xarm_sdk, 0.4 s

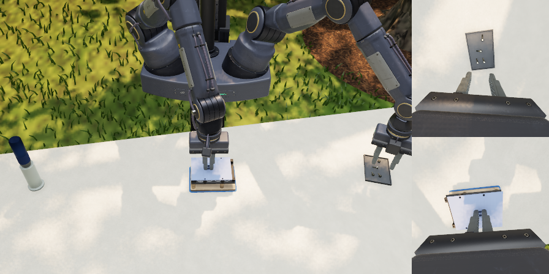R 467 29 63, 1 0 -100, 6 -100 0, 7. L 447 551 85, 0 1 -100, 39 92 1, 40. Base. Camera 1233 56 920, -72 -3 -69, -5 100 0
right.set_servo_cartesian([467.1, 29.1, 62.7, -179.9, -0.4, 3.7])
right.set_gripper_position(53)
left.set_servo_cartesian([446.8, 550.9, 84.9, 179.7, -0.2, 156.8])
left.set_gripper_position(311)
base.move(0.0, 0.0, 0.0)

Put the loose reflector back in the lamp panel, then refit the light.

right.set_servo_cartesian([469.2, 31.1, 61.9, -179.9, -0.3, 3.7])
right.set_gripper_position(0)
left.set_servo_cartesian([446.9, 550.9, 85.0, 179.7, -0.2, 156.8])
base.move(0.0, -0.1, 0.0)
